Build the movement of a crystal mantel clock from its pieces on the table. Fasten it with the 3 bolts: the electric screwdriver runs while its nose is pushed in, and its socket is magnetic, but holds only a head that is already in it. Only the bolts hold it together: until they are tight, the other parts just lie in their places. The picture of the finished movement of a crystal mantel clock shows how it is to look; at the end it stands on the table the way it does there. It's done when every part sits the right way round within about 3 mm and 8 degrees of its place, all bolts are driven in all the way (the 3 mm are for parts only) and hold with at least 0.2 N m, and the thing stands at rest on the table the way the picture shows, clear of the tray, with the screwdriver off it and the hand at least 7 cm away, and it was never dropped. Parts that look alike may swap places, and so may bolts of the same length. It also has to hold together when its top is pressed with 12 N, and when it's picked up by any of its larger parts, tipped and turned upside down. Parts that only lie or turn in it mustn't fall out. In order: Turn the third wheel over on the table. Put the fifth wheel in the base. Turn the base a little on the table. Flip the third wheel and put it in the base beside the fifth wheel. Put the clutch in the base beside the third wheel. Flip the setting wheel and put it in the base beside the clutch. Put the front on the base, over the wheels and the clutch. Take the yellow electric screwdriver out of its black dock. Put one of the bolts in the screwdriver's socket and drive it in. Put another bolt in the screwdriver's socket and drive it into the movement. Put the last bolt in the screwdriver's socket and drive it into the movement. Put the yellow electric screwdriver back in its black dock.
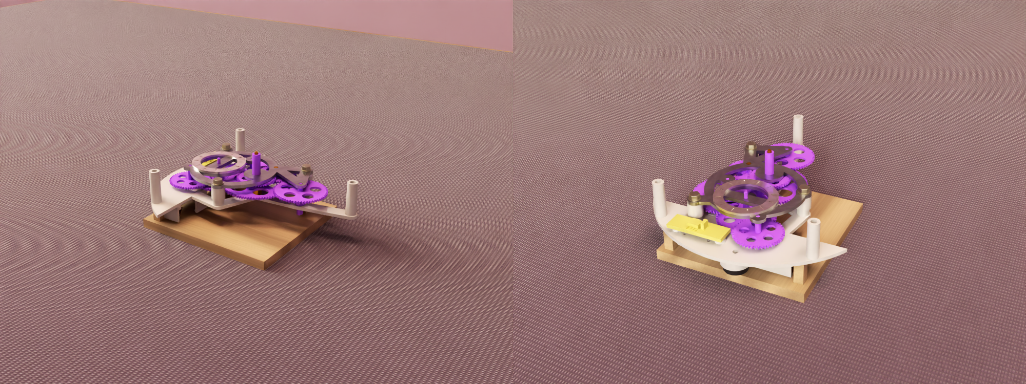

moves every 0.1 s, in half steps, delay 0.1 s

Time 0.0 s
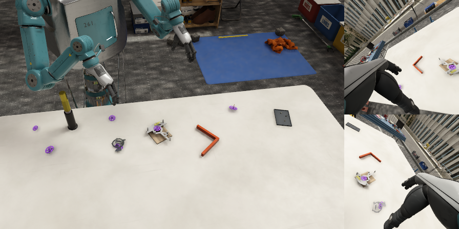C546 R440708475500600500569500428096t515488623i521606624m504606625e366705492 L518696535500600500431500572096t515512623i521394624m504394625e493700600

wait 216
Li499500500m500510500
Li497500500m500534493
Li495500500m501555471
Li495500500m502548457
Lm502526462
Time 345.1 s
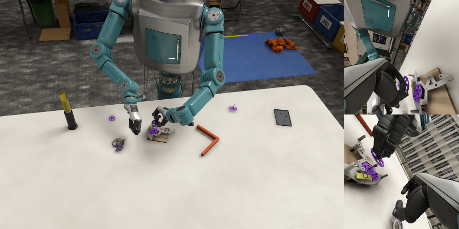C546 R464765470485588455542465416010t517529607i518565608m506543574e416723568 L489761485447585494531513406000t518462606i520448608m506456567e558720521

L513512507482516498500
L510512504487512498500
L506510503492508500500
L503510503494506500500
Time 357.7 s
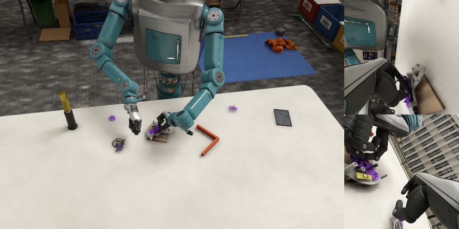C546 R464765470485588455542465416010t517529607i518565608m506543574e416723568 L492769486438578496509501400000t518462606i520448608m506456567e556721522

L499502501
hold
hold
L499502499
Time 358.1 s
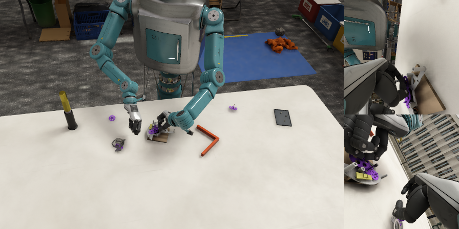C546 R464765470485588455542465416010t517529607i518565608m506543574e416723568 L492769486438578496509501400000t518462606i520448608m506456567e556721522

L500502497
hold
L501502499
hold
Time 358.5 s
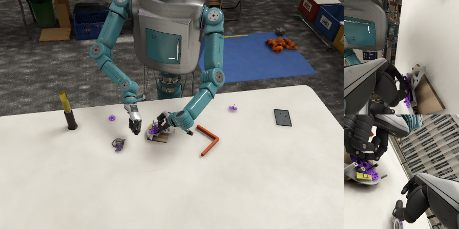C546 R464765470485588455542465416010t517529607i518565608m506543574e416723568 L492769486438578496509502400000t518462606i520448608m506456567e556721522

L503502500
hold
L501500501
L497500503
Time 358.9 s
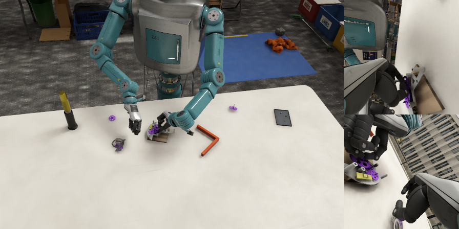C546 R464765470485588455542465416010t517529607i518565608m506543574e416723568 L492770486438578496509502400000t518462606i520448608m506456567e557721522

hold
hold
hold
L499500499
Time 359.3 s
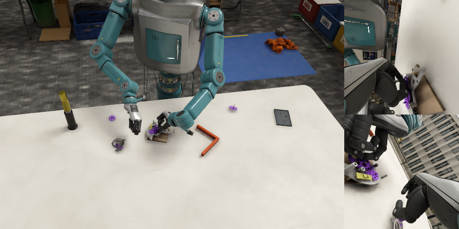C546 R464765470485588455542465416010t517529607i518565608m506543574e416723568 L492770486438578496509502400000t518462606i520448608m506456567e557721522

hold
hold
hold
hold
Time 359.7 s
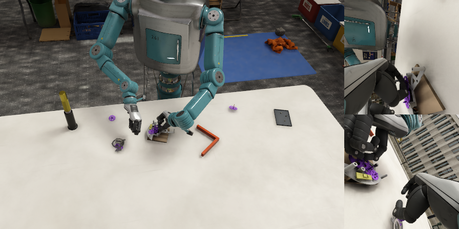C546 R464765470485588455542465416010t517529607i518565608m506543574e416723568 L492770486438578496509502400000t518461606i520449608m506456567e556721522

hold
hold
hold
hold
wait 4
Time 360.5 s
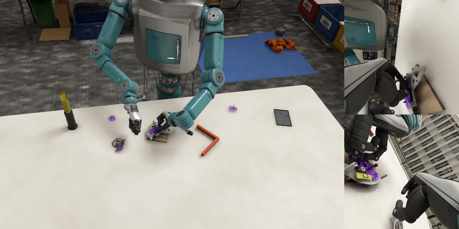C546 R464765470485588455542465416010t517529607i518565608m506543574e416723568 L492770486438578496509502400000t518461606i520449608m506456567e556721522

hold
hold
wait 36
L503500500501500501500
L503502500507500507500
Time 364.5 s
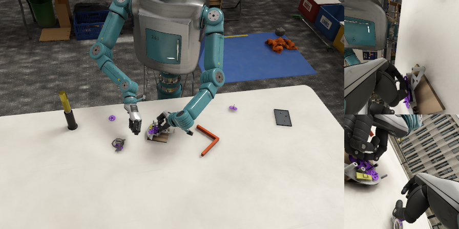C546 R464765470485588455542465416010t517529607i518565608m506543574e416723568 L492770486437578496509502400000t518461606i520449608m506456567e556721522

L503502497512500513500
L500502497511502509500
L499500499504504502500
hold
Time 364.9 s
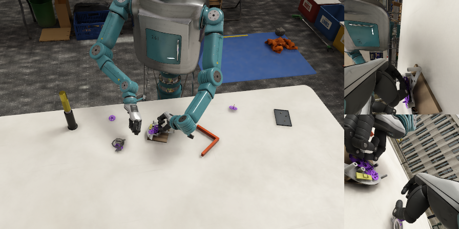C546 R464765470485588455542465416010t517529607i518565608m506543574e416723568 L492770486433574502507509401000t518461606i520449608m506456567e552719521

L500500500501500499500t500498498
L499500499503496497500
L499500499503494497500i500502499
L500500500503492497500
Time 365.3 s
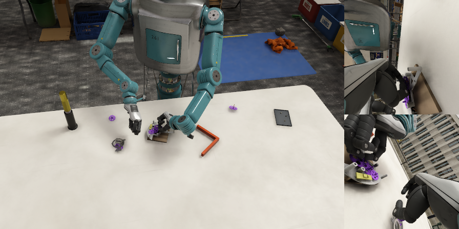C546 R464765470485588455542465416010t517529607i518565608m506543574e416723568 L492770486434575502509510401000t518462606i520449608m506456567e552718521

L501498501503492497500
L500500500501492499500
L499500499501494499500
L499500499503498497500
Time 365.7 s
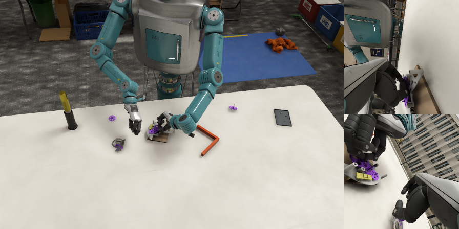C546 R464765470485588455542465416010t517529607i518565608m506543574e416723568 L492770486435576499515512402000t518462606i519449608m506456567e554720522

L499498499503504497500
L500500500501508499500
L500500500501508499500
L499500499503508497500
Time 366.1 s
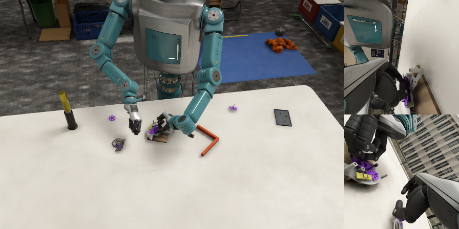C546 R464765470485588455542465416010t517529607i518565608m506543574e416723568 L492770486436577503511513401000t518462606i519449608m507456567e551717520

hold
L497500500502500496500
L500500500502494496500
hold
